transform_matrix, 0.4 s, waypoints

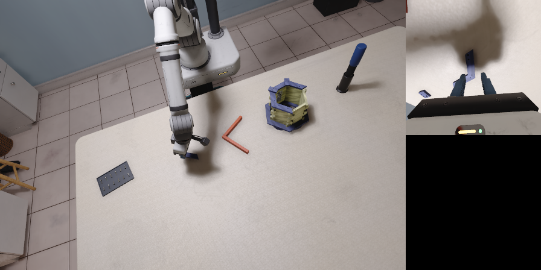R 555 -159 50, -7 -18 -98, 89 -46 2, 35. Base. Camera 1062 -42 937, -53 -2 -85, 23 96 -17
matrix: 0.456 0.887 -0.073 0.555 0.868 -0.461 -0.182 -0.159 -0.195 0.019 -0.981 0.050; gripper: 0.035
base: 0.000 0.000 0.000

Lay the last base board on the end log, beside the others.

matrix: 0.392 0.883 -0.258 0.556 0.665 -0.466 -0.583 -0.143 -0.635 0.057 -0.770 0.032
